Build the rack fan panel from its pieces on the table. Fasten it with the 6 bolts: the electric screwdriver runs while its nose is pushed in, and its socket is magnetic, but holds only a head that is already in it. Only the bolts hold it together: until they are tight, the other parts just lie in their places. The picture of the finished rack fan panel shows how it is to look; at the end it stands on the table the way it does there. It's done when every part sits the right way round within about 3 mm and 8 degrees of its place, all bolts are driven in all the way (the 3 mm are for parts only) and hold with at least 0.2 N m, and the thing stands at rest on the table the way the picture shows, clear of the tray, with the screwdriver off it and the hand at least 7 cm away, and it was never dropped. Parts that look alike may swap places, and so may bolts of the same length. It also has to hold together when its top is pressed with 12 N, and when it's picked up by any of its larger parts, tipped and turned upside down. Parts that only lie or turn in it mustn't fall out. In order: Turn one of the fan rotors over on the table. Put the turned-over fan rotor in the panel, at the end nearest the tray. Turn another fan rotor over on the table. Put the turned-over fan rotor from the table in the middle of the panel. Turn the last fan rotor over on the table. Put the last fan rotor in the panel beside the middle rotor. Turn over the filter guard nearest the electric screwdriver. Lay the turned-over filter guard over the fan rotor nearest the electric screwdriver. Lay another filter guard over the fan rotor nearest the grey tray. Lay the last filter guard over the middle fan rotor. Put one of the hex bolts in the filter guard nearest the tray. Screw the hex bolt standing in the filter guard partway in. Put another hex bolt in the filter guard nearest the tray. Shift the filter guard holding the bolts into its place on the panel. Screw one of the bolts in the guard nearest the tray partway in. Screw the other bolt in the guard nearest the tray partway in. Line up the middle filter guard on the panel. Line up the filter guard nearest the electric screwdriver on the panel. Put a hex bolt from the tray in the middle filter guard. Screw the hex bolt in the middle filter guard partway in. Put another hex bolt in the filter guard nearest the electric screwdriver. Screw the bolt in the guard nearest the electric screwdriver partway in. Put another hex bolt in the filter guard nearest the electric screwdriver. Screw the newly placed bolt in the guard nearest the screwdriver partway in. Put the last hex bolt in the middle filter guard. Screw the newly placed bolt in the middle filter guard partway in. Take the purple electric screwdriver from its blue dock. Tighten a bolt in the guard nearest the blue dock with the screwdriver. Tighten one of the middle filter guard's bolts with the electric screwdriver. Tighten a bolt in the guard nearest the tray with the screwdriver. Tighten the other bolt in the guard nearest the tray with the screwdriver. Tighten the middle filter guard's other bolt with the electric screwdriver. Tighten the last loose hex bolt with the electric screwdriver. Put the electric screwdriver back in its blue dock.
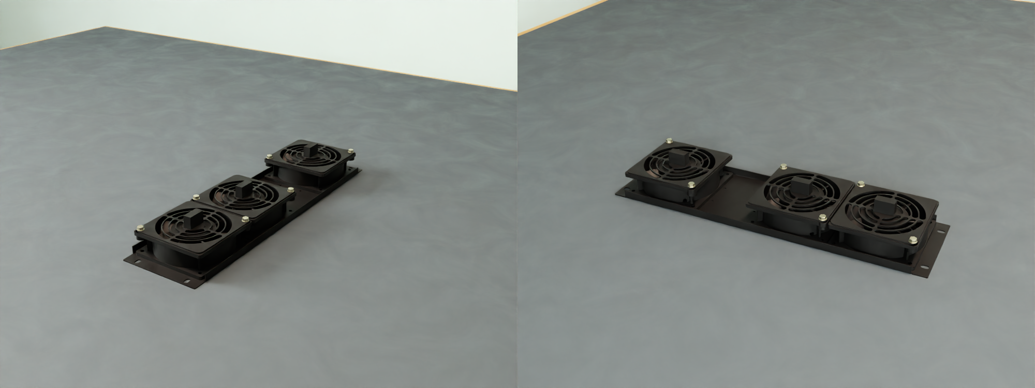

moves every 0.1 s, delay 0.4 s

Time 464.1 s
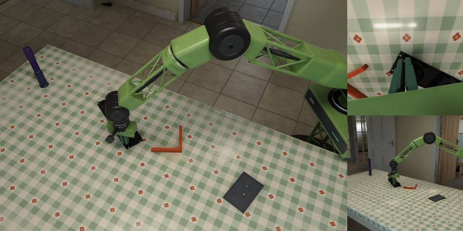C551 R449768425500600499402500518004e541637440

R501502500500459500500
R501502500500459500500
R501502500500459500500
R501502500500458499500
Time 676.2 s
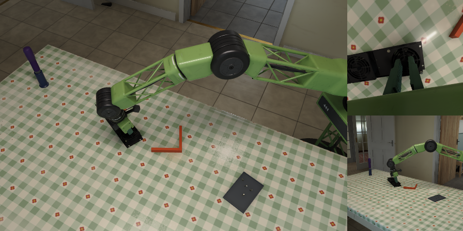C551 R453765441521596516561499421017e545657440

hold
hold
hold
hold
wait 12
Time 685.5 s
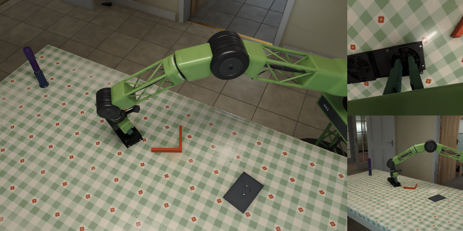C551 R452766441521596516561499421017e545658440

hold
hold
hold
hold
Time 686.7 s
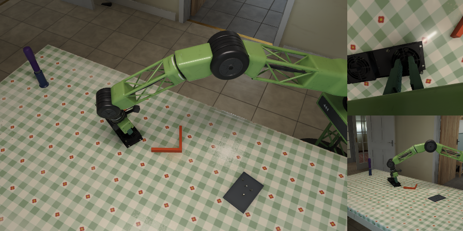C551 R452766441521596516561499421017e545658440

hold
hold
hold
hold
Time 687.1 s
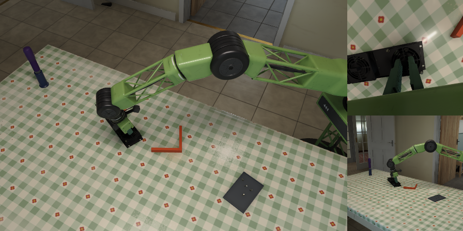C551 R452766441521596516561499421017e545658440

hold
hold
hold
hold
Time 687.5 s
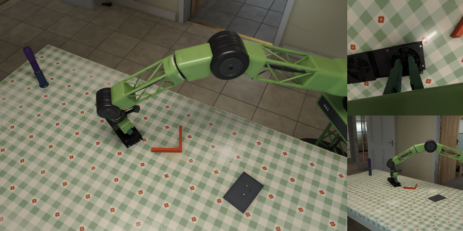C551 R452766441521596516561499421017e545658440

hold
hold
hold
hold
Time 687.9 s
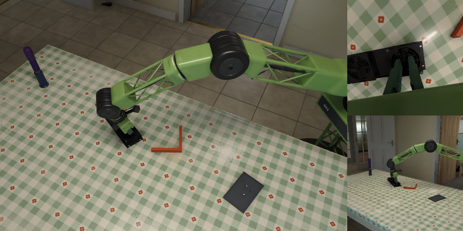C551 R452766441521596516561499421017e545658440

hold
hold
hold
hold
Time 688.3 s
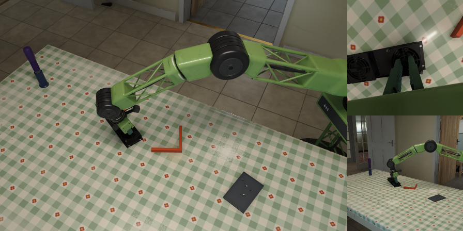C551 R452766441521596516561499421017e545658440

hold
R500499500501500500500
hold
R500499500502500500500
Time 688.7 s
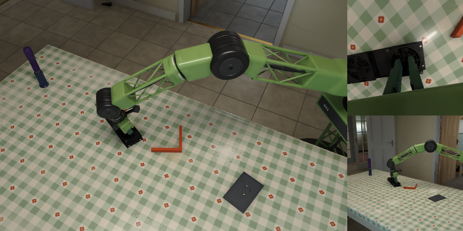C551 R452766441521596516561499421017e545658440

hold
hold
hold
R500500501
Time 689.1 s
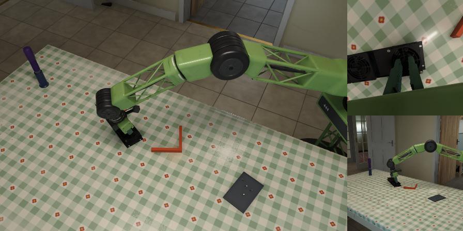C551 R452765441521596517561500421017e545658440

hold
hold
hold
hold
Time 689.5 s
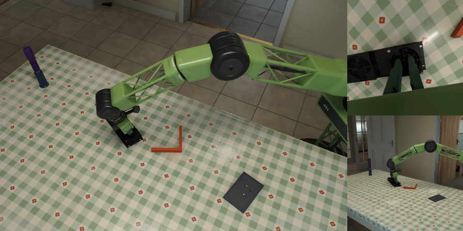C551 R452765441521596518561501421017e545658440

hold
hold
hold
hold
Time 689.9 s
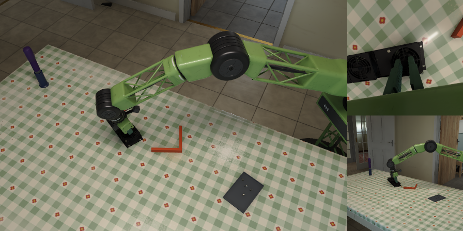C551 R452765442521596518561501421017e545658440

hold
hold
hold
hold
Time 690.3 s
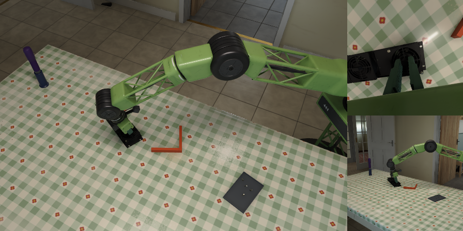C551 R452765442521596518561501421017e545658440

hold
hold
hold
hold
hold
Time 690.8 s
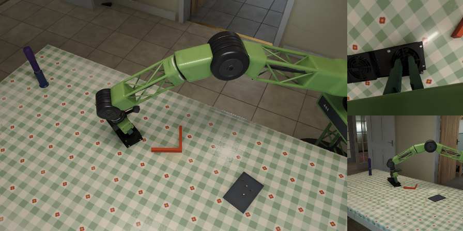C551 R452765442521596518561501421017e545658440

hold
hold
hold
hold
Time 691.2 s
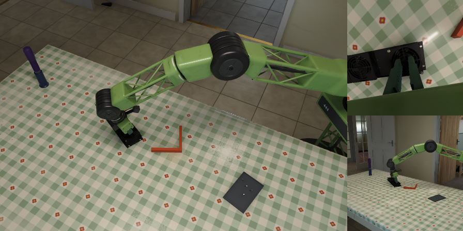C551 R452765442521596518561501421017e545658440

hold
hold
hold
hold
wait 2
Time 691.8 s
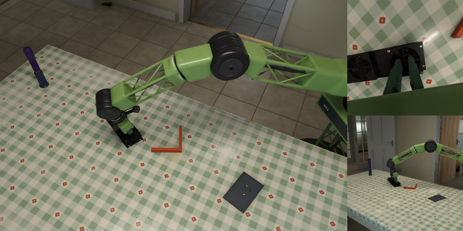C551 R452765442521596518561501421017e545658440

hold
hold
hold
hold
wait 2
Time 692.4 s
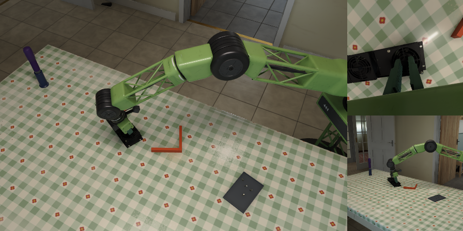C551 R452765442521596518561501421017e545658440

hold
hold
hold
hold
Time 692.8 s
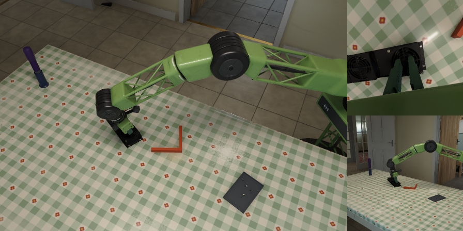C551 R452765442521596518561501421017e545658440

hold
hold
hold
hold
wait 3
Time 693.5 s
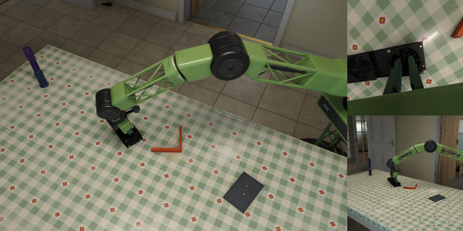C551 R452765442521596518561501421017e545658440

hold
hold
hold
hold
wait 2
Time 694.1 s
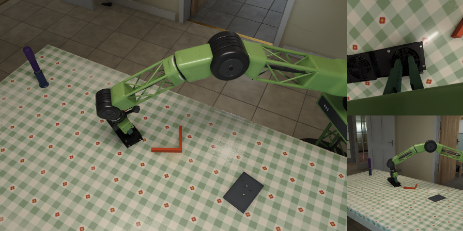C551 R452765442521596518561501421017e545658440

hold
hold
hold
hold
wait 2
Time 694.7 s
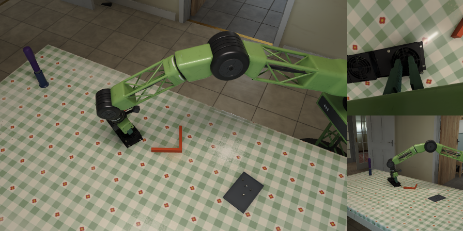C551 R452765442521596518561501421017e545658440

hold
hold
hold
R500501500
hold
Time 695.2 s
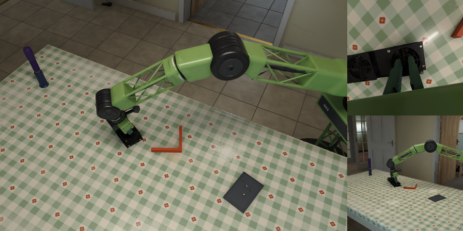C551 R452765442521596518561501421017e545658440

R500501500
hold
hold
hold
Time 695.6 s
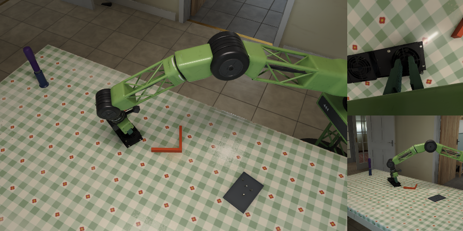C551 R452766442521596518561501421017e545658440

hold
hold
hold
hold
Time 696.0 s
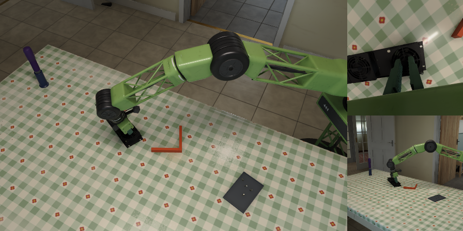C551 R452766442521596518561501421017e545658440

hold
hold
hold
hold
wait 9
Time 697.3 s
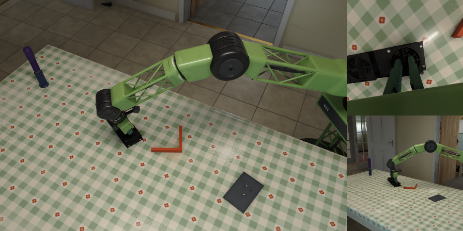C551 R452766442521596518561501421017e545658440

hold
hold
hold
hold
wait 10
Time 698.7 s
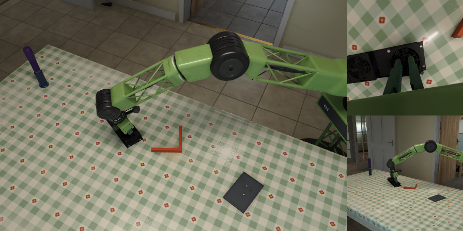C551 R452766442521596518561501421017e545658440

hold
hold
hold
hold
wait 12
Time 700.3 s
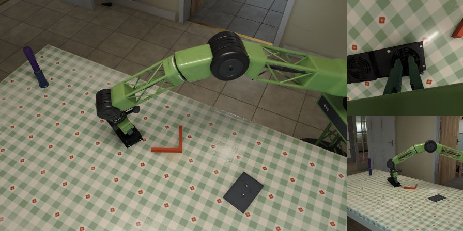C551 R452766442521596518561501421017e545658440

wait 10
R500500500499500500500
hold
R499500500499500500500
R499501499
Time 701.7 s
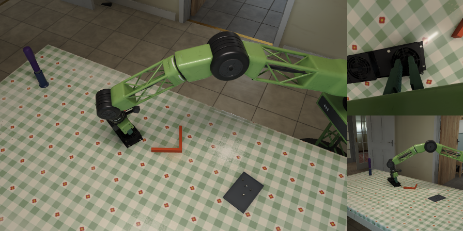C551 R452766442521596518561501421017e545658440

R500501500499500500500
R500501500
R500501500
hold
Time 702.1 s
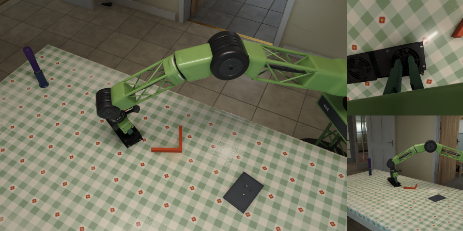C551 R452766442521596517561500421017e545658440

R500501500499500500500
hold
hold
hold
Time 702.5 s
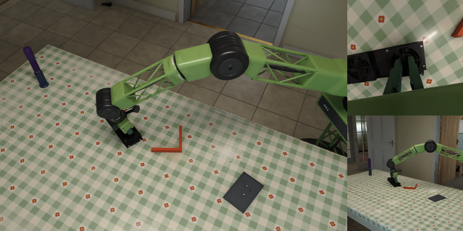C551 R452766442521596516561500421017e545659440

hold
hold
hold
hold
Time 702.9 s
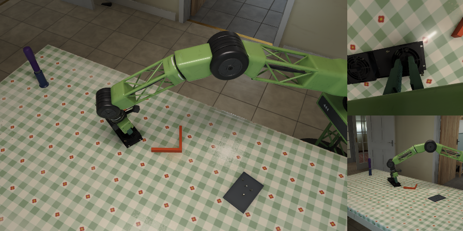C551 R452766442521596516561499421017e545659441

hold
hold
hold
hold
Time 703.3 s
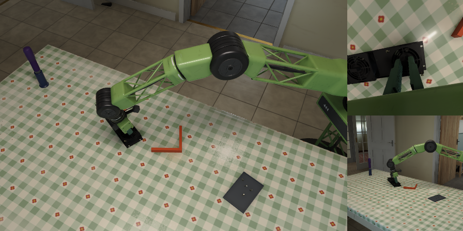C551 R452766442521596516561499421017e545659441

hold
hold
hold
hold
hold
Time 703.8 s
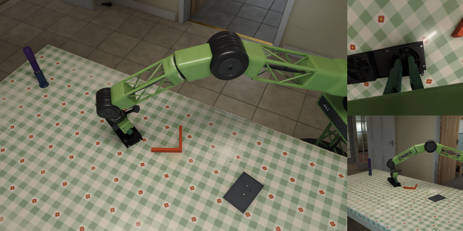C551 R452766442521596516561499421017e545659441

hold
hold
hold
hold
hold
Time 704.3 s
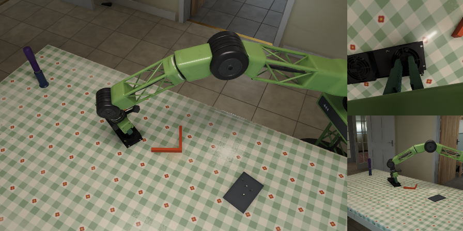C551 R452766442521596516561499421017e545659441

hold
hold
hold
hold
hold
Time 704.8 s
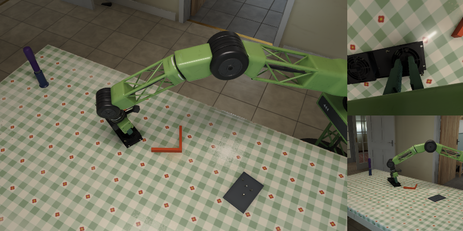C551 R452766442521596516561499421017e545659441

hold
hold
hold
hold
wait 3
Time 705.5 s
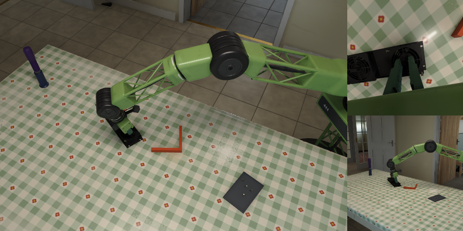C551 R452766442521596516561499421017e545659441

hold
hold
hold
hold
hold
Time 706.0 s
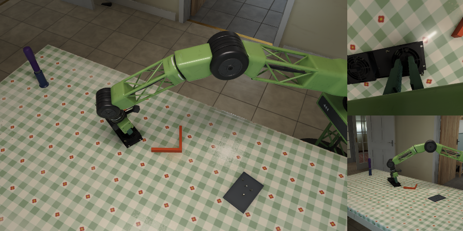C551 R452766442521596516561499421017e545659441

hold
hold
hold
hold
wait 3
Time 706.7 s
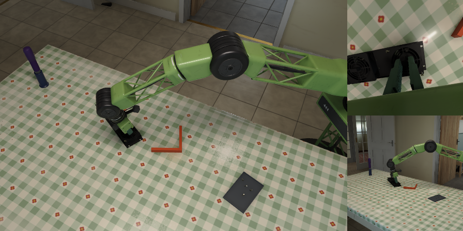C551 R452766442521596516561499421017e545659441

hold
hold
hold
hold
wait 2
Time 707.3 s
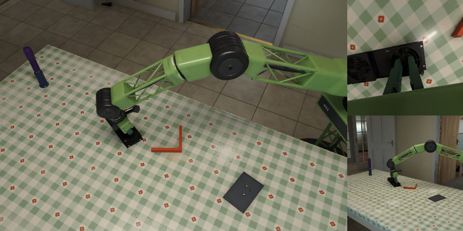C551 R452766442521596516561499421017e545659441

hold
hold
hold
hold
hold
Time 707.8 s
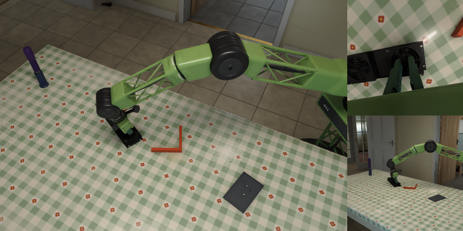C551 R452766442521596516561499421017e545659441

hold
R500500500
R500499499
hold
hold
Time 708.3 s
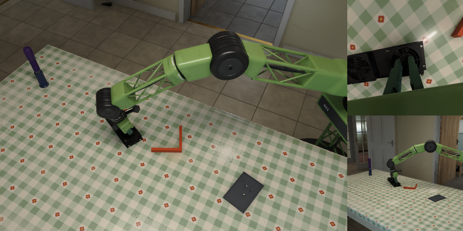C551 R452766442521596516561499421017e545659441

R500499500
R500498500
hold
R500498499
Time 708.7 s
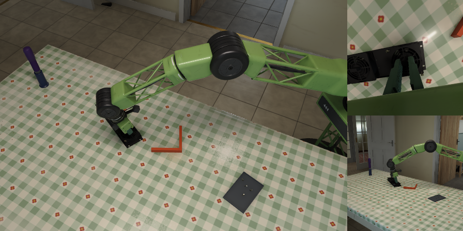C551 R452766442521597515561499421017e545658441

R500498499
hold
R501498500
hold
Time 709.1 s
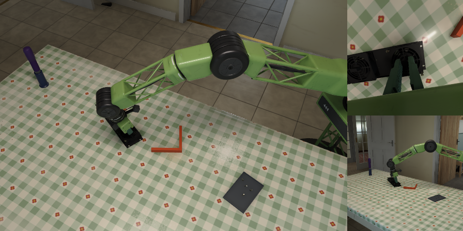C551 R452766442521597515561499421017e545658441

R500498500
hold
hold
hold
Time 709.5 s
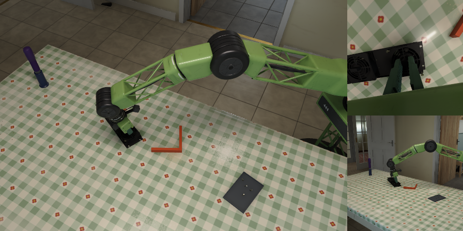C551 R452765441521597515561499421017e545658441

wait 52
R500499500500500501500
R500497500499500502500
R500495499497500504500
R500496500493500508500
R500496501491500512500
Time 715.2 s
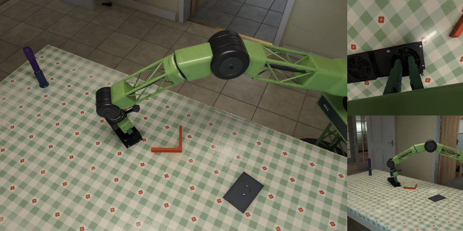C551 R452765441521597515561499421017e545658440

R500495501490500514500
R500495500490500513500
R500495500490500513500
R500495500490500513500
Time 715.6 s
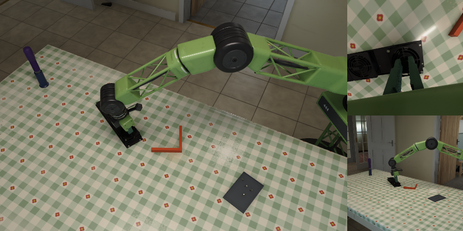C551 R452764441512599509561500421017e547651442

R500496500492500511500
R500497501494500507500
R500498500497501504500
hold
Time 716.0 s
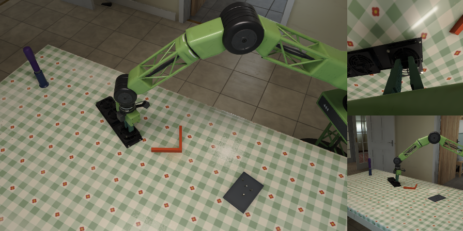C551 R452762441495600497561501421017e553637447

R500501499500500500500
hold
hold
R500500500
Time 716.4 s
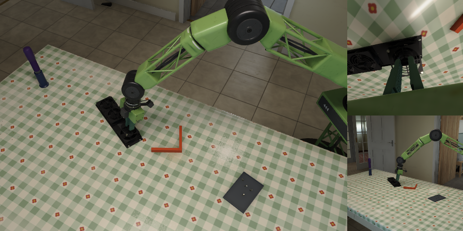C551 R453761442483598488560501420017e557631451

hold
hold
hold
hold
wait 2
